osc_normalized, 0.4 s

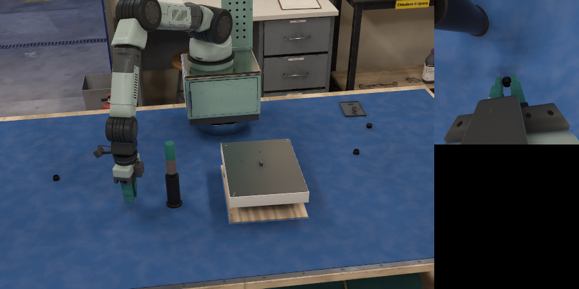R 457 -321 39, 1 0 -100, 95 -31 1, 20. Camera 1823 -196 1024, -85 8 -52, 11 99 -3

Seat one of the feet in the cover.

[-0.002, 0.006, 0.549, -0.003, -0.004, 0.000, 0.65]
